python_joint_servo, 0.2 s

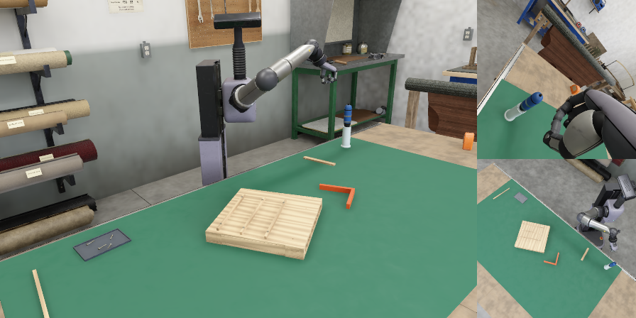R joints 138 56 76 106 -76 -75 31, 472 -132 322, 0 0 -100, 94 35 0, 0, tips 15 35 85, 17 45 86, 5 37 58, -9 34 52. Torso joints 657. Base. Camera 244 -1898 654, -11 92 -37, 99 10 -4
arm.servo_j([2.402, 0.981, 1.320, 1.850, -1.333, -1.314, 0.539])
arm.gripper.move(0.000)
arm.move_thumb(0.015, 0.035, 0.085)
arm.move_index(0.017, 0.045, 0.086)
arm.move_middle(0.005, 0.037, 0.058)
arm.move_ring(-0.009, 0.034, 0.052)
torso.move(0.657)
base.move(0.000, 0.000, 0.000)

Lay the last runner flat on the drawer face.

arm.gripper.move(0.009)
arm.move_thumb(0.014, 0.023, 0.090)
arm.move_index(0.015, 0.055, 0.092)
arm.move_middle(0.005, 0.037, 0.062)
arm.move_ring(-0.009, 0.034, 0.056)
